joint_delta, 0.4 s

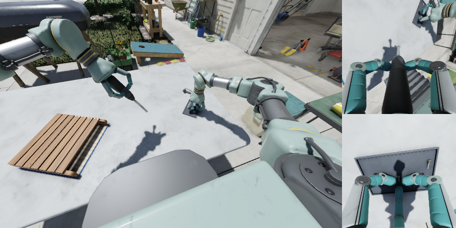R joints 73 47 -87 78 -127 93 -96, 548 -347 765, -1 0 -100, 18 -98 0, 16, tips 0 -16 133, 14 8 132, -14 8 133. L joints 102 27 -93 80 -83 93 -57, 523 38 1033, -19 -47 -86, 21 -88 43, 28, tips 0 21 132, 19 -15 133, -18 -11 132. Torso joints 323. Base. Head -18 50. Camera 100 -25 1352, 60 -20 -77, -32 -95 0

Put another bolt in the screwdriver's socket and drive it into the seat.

R520508497519501520500496t500502500i497499499m503498499 L501500500500500501500485t501488492i477512482m520507486 B500500500 E500500
